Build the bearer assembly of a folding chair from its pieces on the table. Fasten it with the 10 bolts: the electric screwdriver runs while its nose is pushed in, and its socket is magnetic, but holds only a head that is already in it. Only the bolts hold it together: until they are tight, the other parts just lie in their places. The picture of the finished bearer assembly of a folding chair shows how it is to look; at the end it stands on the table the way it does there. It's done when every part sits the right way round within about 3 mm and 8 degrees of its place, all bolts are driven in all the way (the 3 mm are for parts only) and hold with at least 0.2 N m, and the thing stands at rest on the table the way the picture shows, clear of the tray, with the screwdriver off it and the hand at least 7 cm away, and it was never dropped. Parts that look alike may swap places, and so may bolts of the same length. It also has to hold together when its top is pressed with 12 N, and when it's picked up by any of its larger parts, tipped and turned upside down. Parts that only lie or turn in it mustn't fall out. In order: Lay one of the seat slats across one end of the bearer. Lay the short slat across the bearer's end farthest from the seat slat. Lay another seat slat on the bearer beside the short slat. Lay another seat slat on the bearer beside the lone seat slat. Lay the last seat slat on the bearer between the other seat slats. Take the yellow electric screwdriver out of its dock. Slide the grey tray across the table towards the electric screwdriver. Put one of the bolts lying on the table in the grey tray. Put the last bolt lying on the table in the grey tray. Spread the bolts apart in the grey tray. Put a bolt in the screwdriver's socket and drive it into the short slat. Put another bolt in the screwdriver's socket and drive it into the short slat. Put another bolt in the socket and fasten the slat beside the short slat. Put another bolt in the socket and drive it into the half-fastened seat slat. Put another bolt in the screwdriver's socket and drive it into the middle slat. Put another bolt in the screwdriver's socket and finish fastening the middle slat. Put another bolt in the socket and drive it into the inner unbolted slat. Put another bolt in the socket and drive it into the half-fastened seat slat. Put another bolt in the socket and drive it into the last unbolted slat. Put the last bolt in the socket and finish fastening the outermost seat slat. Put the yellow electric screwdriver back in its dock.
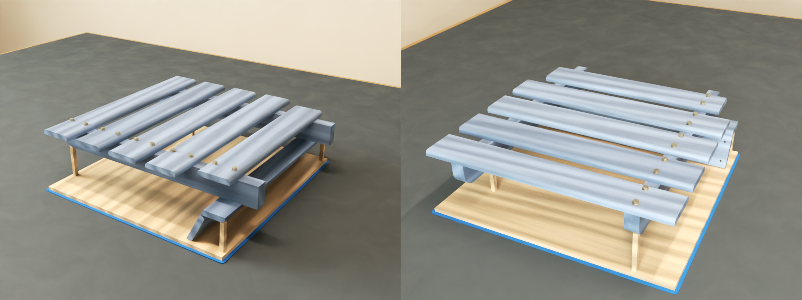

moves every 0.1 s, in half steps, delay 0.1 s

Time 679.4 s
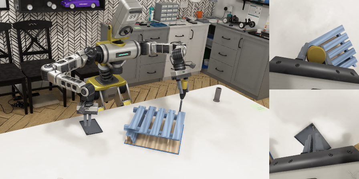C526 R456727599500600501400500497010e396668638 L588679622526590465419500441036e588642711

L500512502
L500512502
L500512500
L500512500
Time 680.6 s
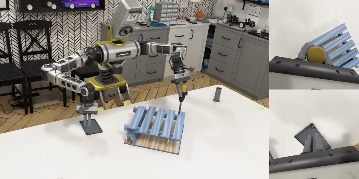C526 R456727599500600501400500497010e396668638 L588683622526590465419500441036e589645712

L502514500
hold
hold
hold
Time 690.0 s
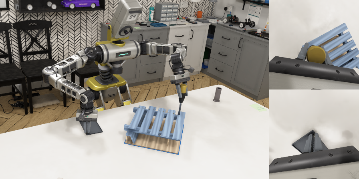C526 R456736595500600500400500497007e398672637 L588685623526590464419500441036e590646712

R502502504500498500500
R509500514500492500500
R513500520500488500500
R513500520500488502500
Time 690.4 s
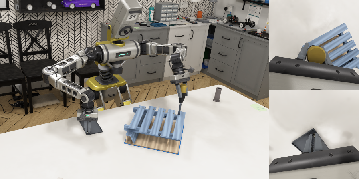C526 R457736597501600500400501493007e398671637 L588685623526590464419500441036e590646712

R511502518502490502500
R508502512502494500500
R506502506500496500504
R502502502
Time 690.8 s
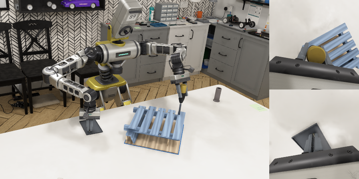C526 R459736600500600501401500487006e398672637 L588685623526590464419500441036e590646712

hold
hold
R502494500
R500480502
R500468504
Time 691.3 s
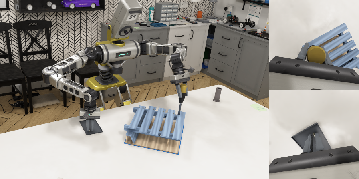C526 R459736601500600501401500486010e398672637 L588685623526590464419500441036e590646712

R498464510
R499470514
R500478510
R502486506
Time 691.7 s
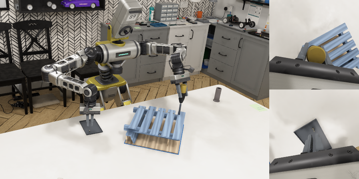C526 R459729603500600500401500486010e396669638 L588685623526590464419500441036e590646712

R500492504
hold
R500500500
hold
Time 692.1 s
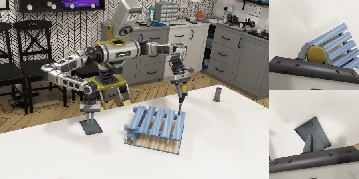C526 R459727604500600500401500486010e396668638 L588685623526590464419500441036e590646712

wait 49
R500504498
R500518494500496500500
R500532490500492500503
R502538488500492500500
R502536490500492500496
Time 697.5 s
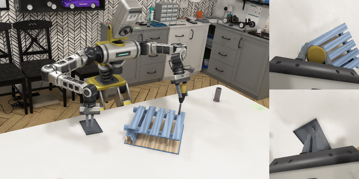C526 R458731603500600500402500483013e396669638 L588685623526590464419500441036e590646712

R502530492
R500520496
R500514498
R500510500
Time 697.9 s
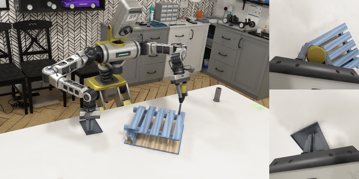C526 R458737601500600500402500480009e397671637 L588685623526590464419500441036e590646712

hold
hold
hold
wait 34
R502502500500500500491
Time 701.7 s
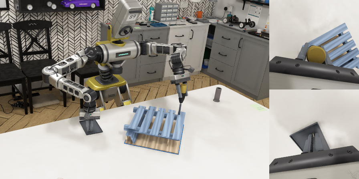C526 R458737601500600500402500480009e397672637 L588685623526590464419500441036e590646712

L502512500
L502508500
L502502500
L502498500
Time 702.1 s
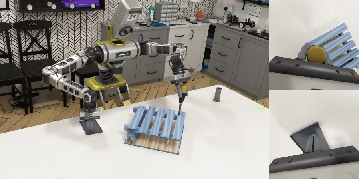C526 R459737601500600500402500480002e397672637 L588684623526590464419500441036e590645712

R500488500502498500500 L500494500
R502470500502496498500 L500488500
R508454510502484490500 L500478500
R515446523501466480500 L500466500
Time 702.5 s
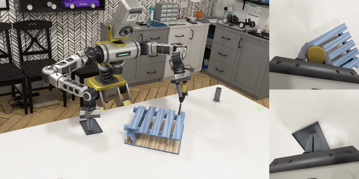C526 R459735601500600501402501478002e397671637 L588684622526590465419500441036e589645712

R525448539497442468500 L488464502500502498500
R534456553488424454500 L472460503500506498500
R542460560480416445500 L442460508500514500500
R546460560474414441500 L414466511500522500500
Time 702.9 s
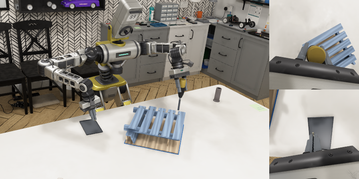C526 R464724609522598502420519443002e389663643 L586676623526590465418501443036e588641711

R552458556472418441500 L400472514500526500500
R558456552474424441500 L398478514500526500500
R564458548478428439500 L396478514500526502500
R568458545482434435500 L392480512500528502500
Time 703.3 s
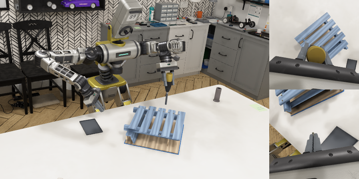C526 R477714622562578511485525404002e382653652 L564670626519590460408501460036e586638711

R570460545490440434500 L390478514500528500500
R570462543498448436500 L391478516500528500500
R566466542506456438500 L393478516500528500500
R556472540510464442500 L393478516500528500500
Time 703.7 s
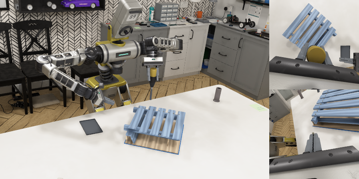C526 R491706632581545537535514407002e386659647 L540665629509590457402501480036e581634707

R543478534508472450500 L391476518500528500500
R531482527505482462500 L393476518500528500500
R521486517503490472500 L397478518500528500500
R512492512501496482500e512510492 L403480516500526500500
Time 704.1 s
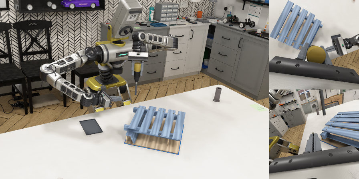C526 R500701638583515554554504416002e393670640 L517661633501590456400501500036e572631702

R506496508502498490500 L416490513500522502500
R504496504500498494500 L436502508500516502500
R502498502500500496500 L462510505500510500500
R502498502500500498500 L482514503
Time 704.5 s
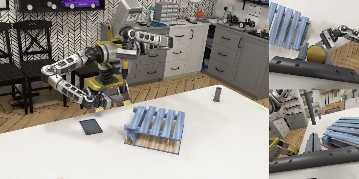C526 R501700639583508555556500417002e395671639 L502660635495590457401501514036e563629698

L494514502
L500510502
L502506500
hold
